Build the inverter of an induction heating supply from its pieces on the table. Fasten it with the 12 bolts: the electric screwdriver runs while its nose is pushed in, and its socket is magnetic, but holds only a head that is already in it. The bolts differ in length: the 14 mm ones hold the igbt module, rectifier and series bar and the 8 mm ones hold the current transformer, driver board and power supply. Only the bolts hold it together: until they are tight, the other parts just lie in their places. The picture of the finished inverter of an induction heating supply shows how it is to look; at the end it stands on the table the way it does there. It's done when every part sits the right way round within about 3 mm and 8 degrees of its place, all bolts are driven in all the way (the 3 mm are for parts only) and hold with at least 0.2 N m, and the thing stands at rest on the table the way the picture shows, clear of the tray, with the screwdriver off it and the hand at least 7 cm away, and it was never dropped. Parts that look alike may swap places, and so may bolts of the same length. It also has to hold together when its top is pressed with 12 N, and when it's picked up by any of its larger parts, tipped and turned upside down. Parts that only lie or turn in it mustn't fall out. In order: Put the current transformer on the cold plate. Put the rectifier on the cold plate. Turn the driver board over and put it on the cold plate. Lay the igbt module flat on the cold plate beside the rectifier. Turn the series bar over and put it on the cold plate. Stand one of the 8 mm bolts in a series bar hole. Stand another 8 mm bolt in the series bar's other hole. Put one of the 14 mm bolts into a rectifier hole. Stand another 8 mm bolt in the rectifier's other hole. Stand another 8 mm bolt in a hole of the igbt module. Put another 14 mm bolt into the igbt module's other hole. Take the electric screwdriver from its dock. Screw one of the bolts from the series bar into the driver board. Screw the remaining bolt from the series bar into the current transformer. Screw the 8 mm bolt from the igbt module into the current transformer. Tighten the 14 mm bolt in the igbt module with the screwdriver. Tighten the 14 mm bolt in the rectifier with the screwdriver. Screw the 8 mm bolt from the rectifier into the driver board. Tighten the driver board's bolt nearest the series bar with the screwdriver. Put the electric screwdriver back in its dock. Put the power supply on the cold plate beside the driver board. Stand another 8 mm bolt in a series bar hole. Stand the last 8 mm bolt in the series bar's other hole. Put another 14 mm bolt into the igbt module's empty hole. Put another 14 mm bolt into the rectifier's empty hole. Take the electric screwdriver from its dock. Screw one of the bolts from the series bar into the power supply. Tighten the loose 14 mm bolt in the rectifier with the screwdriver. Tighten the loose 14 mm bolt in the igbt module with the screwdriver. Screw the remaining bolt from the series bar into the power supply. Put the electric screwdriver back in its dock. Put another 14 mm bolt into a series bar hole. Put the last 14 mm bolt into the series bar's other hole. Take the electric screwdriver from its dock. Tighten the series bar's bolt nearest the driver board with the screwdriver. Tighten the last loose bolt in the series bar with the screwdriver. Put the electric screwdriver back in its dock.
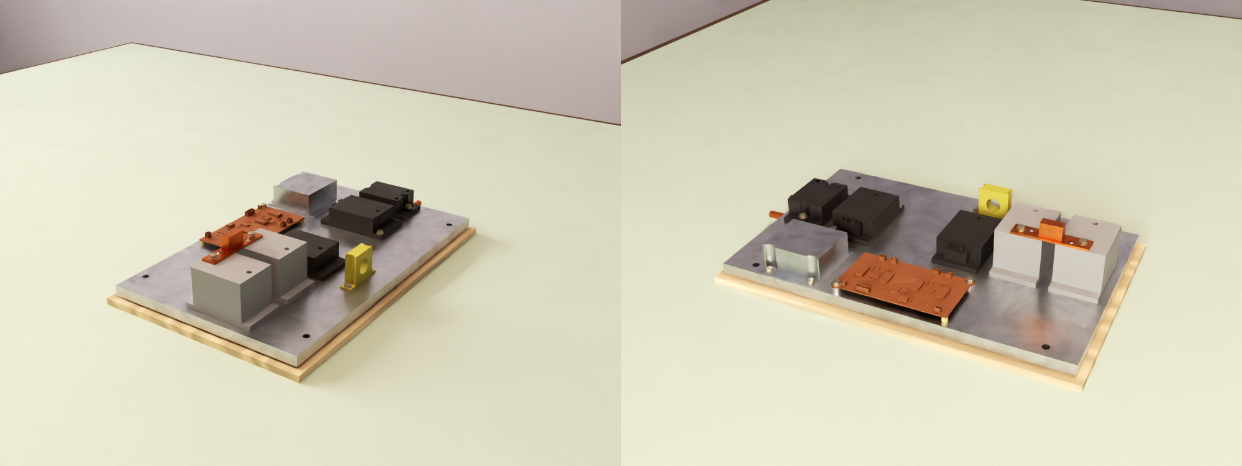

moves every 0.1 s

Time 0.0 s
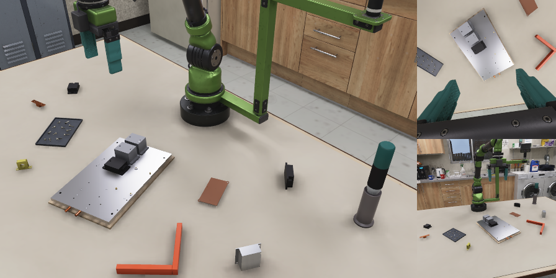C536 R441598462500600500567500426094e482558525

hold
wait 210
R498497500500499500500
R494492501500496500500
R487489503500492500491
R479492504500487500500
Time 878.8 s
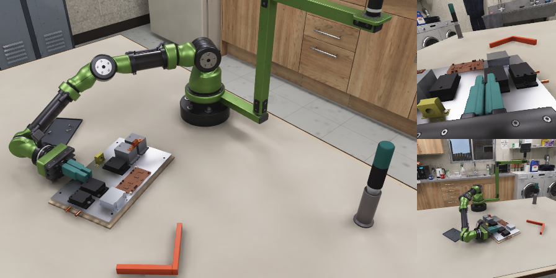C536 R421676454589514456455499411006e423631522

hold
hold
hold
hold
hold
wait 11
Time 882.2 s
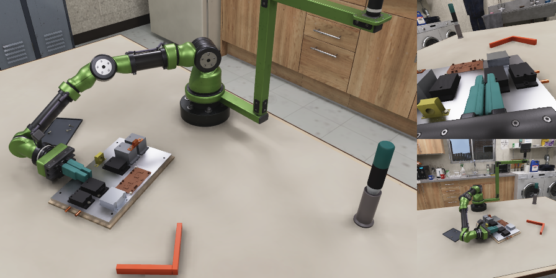C536 R421676454589514456455499411006e423631522

hold
hold
hold
hold
hold
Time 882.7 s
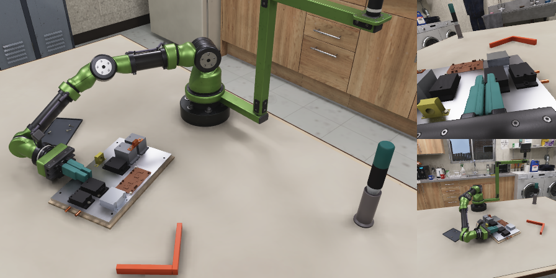C536 R421676454589514456455499411006e423631522

hold
hold
hold
hold
hold
hold
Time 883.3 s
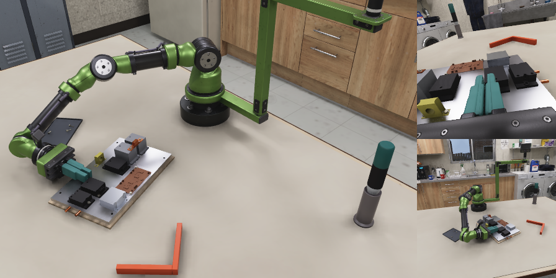C536 R421676454589514456455499411006e423631522

hold
hold
hold
hold
hold
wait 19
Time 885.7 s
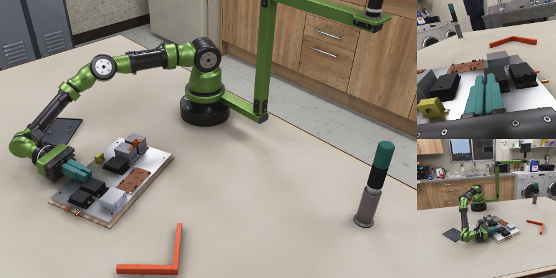C536 R421676454589514456455499411006e423631522

hold
hold
hold
hold
hold
hold
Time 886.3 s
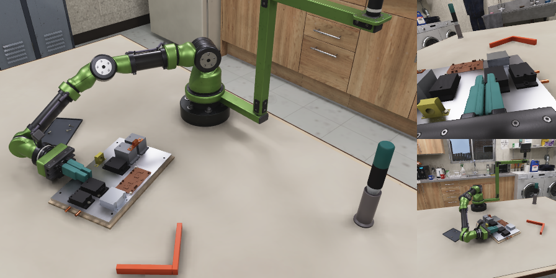C536 R421676454589514456455499411006e423631522

hold
hold
R500500500500500500514
R500500500500500500505
hold
hold
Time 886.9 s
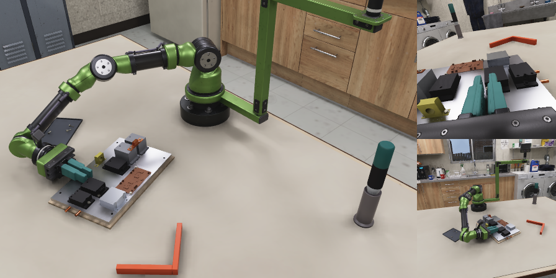C536 R421676454589514456455499411018e423631522

hold
R500500500
R499497501500500501500
R498489503500499502500
R496482505500498505500
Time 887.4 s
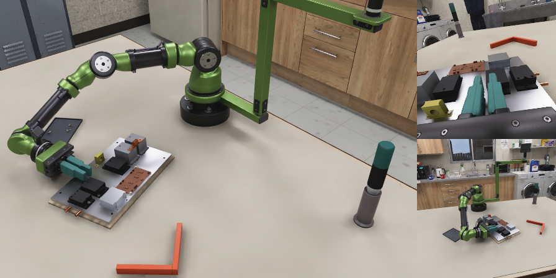C536 R420673455589516456456498410011e423629523

R494484508499496510500
R493489511498494514504
R492492513499492515500
R492494514499490515500
R492496515499489515500
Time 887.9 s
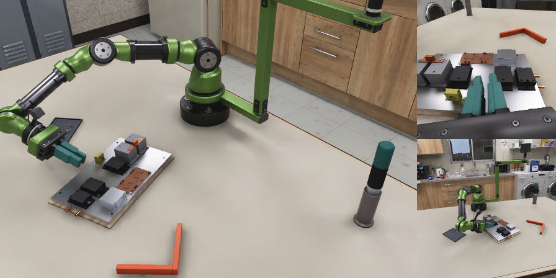C536 R416668461587537468471487405014e424619524

R493497516499489515503
R492497517499489515500
R491498519499488514500
R491498520500487513500
R491498520501486512500
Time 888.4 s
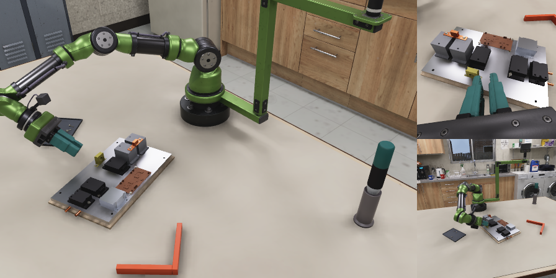C536 R411666471579559486497481402014e425611524

R490499521501485512500
R489500522501485511500
R489499522501485510500
R488500522502484510503
R487500522502484509500
